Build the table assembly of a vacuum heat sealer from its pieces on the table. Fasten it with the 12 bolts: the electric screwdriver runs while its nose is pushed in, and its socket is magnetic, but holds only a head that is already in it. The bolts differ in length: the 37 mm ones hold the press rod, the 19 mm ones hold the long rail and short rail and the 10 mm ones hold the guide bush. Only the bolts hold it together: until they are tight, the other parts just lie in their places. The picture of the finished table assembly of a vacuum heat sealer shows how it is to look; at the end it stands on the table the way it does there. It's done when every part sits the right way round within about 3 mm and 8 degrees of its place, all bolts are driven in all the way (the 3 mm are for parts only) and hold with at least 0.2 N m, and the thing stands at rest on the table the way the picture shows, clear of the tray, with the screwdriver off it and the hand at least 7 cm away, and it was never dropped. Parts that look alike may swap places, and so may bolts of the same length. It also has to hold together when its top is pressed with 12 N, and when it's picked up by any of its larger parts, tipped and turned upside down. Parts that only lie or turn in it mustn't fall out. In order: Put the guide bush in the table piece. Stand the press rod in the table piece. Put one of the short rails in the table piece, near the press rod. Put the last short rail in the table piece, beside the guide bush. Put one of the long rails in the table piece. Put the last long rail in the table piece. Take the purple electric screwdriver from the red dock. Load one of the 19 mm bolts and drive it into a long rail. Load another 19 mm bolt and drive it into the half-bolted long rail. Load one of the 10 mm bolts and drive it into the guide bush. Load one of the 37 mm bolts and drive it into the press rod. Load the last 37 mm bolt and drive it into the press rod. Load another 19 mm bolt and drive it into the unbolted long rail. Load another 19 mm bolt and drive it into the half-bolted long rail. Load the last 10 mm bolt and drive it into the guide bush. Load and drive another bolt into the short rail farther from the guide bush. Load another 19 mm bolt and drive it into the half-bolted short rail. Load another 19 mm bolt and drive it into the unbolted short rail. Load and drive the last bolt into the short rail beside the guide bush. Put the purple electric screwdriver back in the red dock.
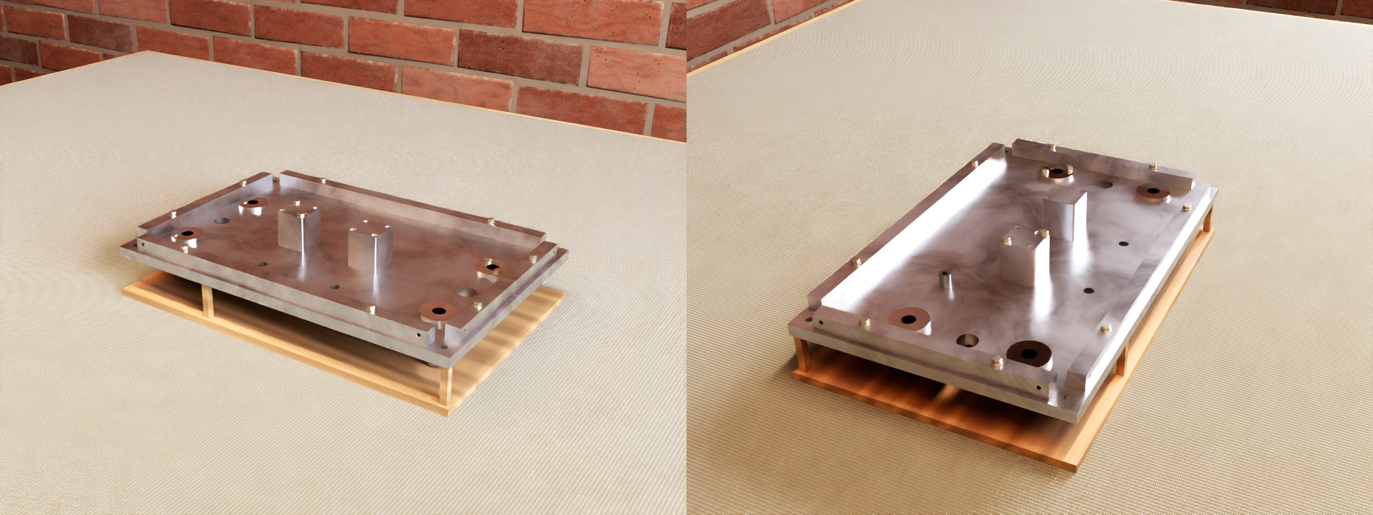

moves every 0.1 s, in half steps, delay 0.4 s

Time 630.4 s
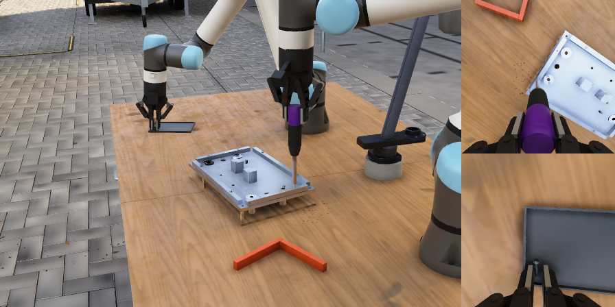C522 R431653695491600501599509494009 L536599545501600502414499552031

L498500502
hold
R500500502500500500503 L498500500
R500500500500500500503 L500502498
R500500500500500500503 L502506498
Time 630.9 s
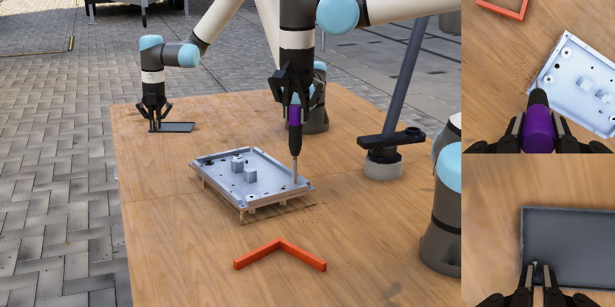C522 R432653695496600501600504494009 L536599546500600502414499552031

R500500500500500500496 L502510498
L500510498
R500500502 L500512500
R501500504 L500512500
R501500504 L500510500
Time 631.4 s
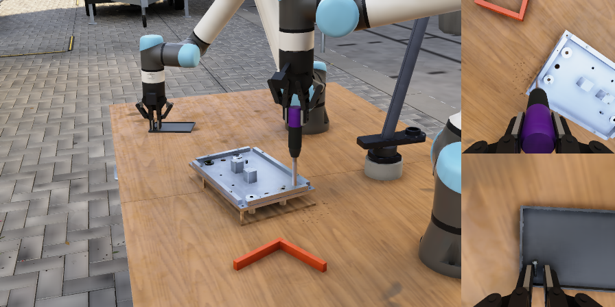C522 R432653695496600501600504494011 L536600546500600502414499552031

R501500504
R501500504
hold
R500502500
hold
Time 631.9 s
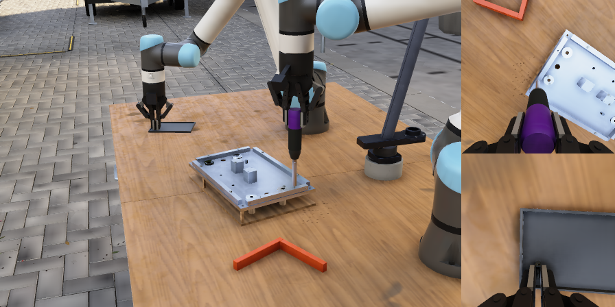C522 R432653695496600501600504494005 L536601546501600502414499552031

R500502500
R500502500500500500495
hold
hold
hold
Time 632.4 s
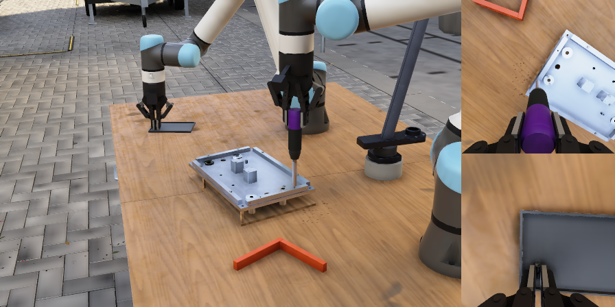C522 R432654696496600501600504494005 L536601546500600502414499552031

hold
hold
hold
hold
hold
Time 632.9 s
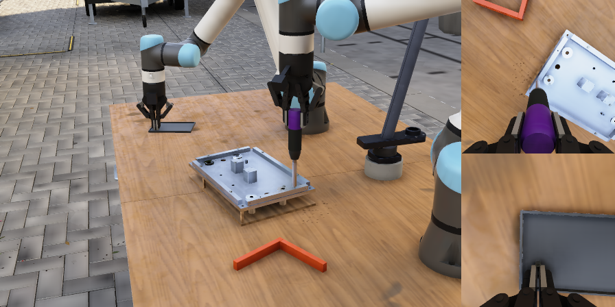C522 R432654696496600501600504494002 L536601546500600502414499552031

hold
hold
hold
hold
hold
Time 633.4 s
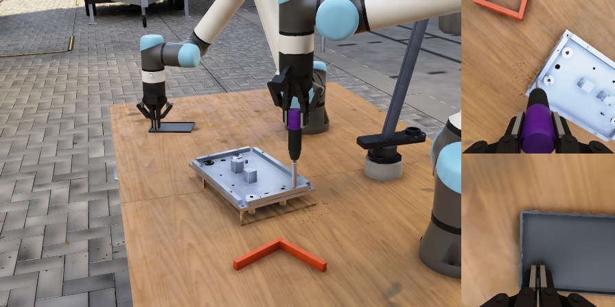C522 R432654696496600501600504494002 L536601546500600502414499552031

hold
hold
hold
hold
hold
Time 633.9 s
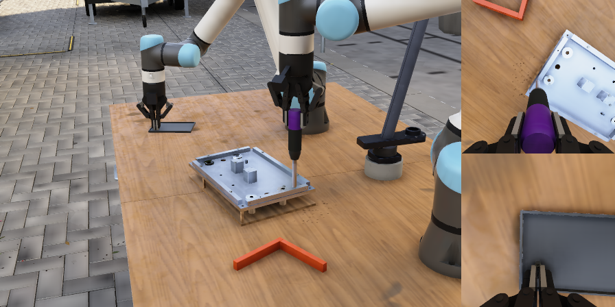C522 R432654696496600501600504494002 L536601546500600502414499552031

hold
hold
hold
hold
hold
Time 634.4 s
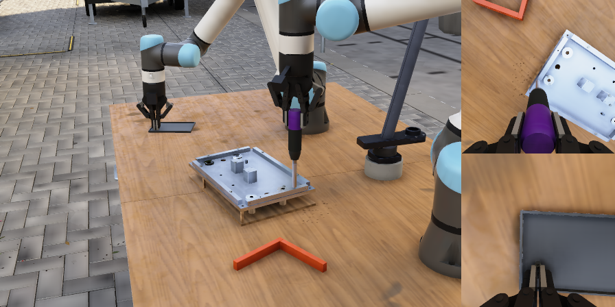C522 R432654696496600501600504494002 L536601546500600502414499552031

hold
hold
hold
hold
hold
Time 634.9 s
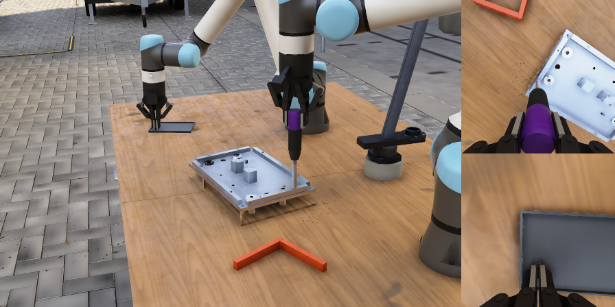C522 R432654696496600501600504494002 L536601546500600502414499552031

hold
hold
hold
R500496500 L500506500
R500490500
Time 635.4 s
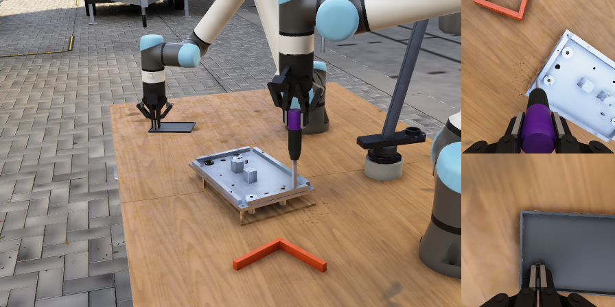C522 R432654696496600501600504494002 L536601546500600502414499552031

R505482495498504498500 L500506500
R514476488497508494500
R529472476494516489500
R543474462492524483500 L502506500
R558480450489532477500
R568486440488538471500 L500506500
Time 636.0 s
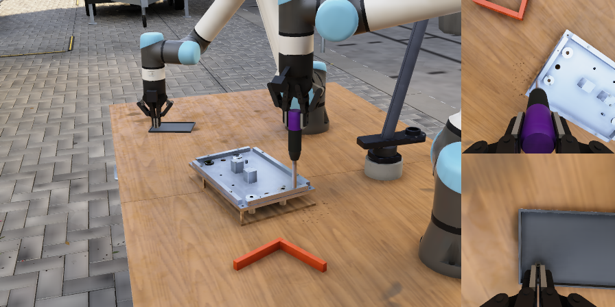C522 R433651695497600500600503492002 L536602546501600502414500552031

R575486433489542465500
R575486431491542463500 L500508500
R573486433493540463500
R574488435495540464500
R572488437497538464500
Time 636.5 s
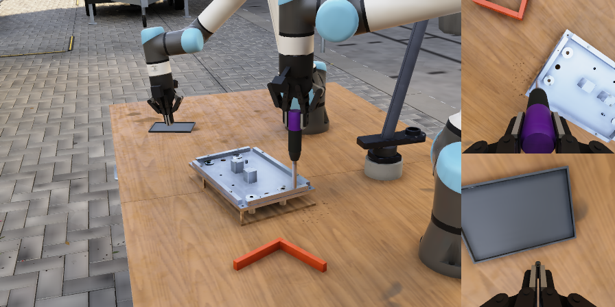C522 R447646682515598490592483466002 L536602546501600502414500552031

R568490440497534462500
R572488435498534460500
R573486433502536459500 L502506500
R575486433506536457500
R576488435506534455500
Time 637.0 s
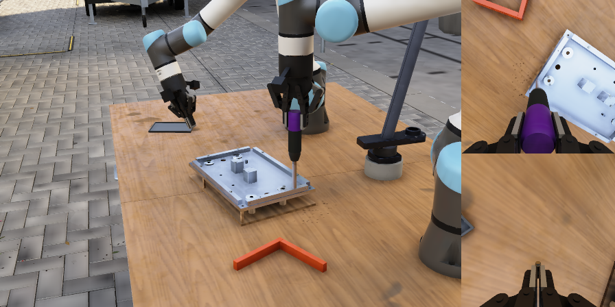C522 R467642665539589476564455438002 L536602546501600502414500551031

R574488435506530455500
R570486436508528456500
R570486438510526456500 L502508498
R570486440512524456500
R572486439512522454500 L500508500
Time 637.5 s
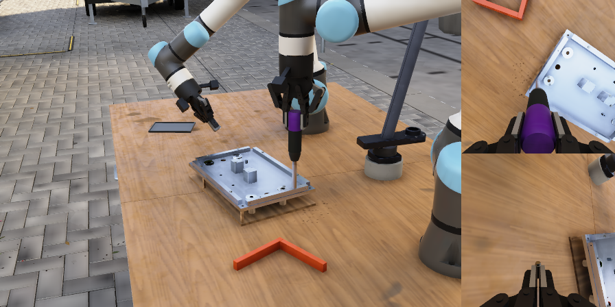C522 R485639649558573465525443422002 L536602546500600502414499552031

R572484437513520452500
R575484433515520449500
R576486435517518451500
R574486435517514451500
R570488438518512453500
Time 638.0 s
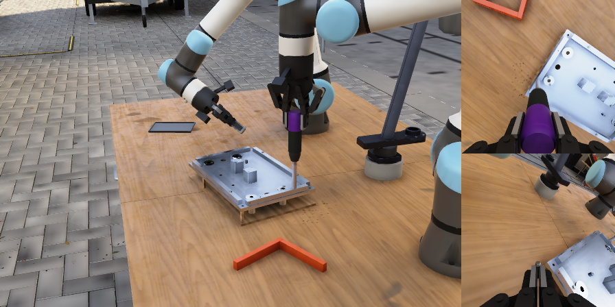C522 R506635630576548455480452415002 L536602546500600502414499552031

R563490445516510455500
R558490450515508460500 L502510500
R543492462512506468500
R531494474509504479500
R516498484504502487500
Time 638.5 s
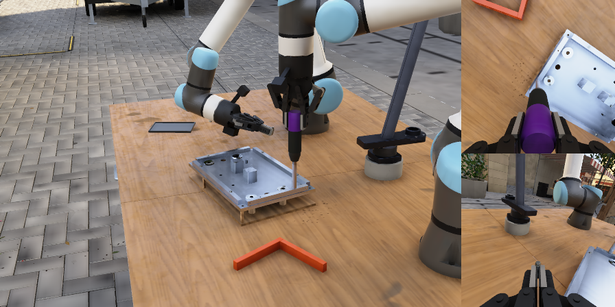C522 R526631612585520451454482413002 L536602546500600502414499552031

hold
L500510500
hold
R500500500
hold
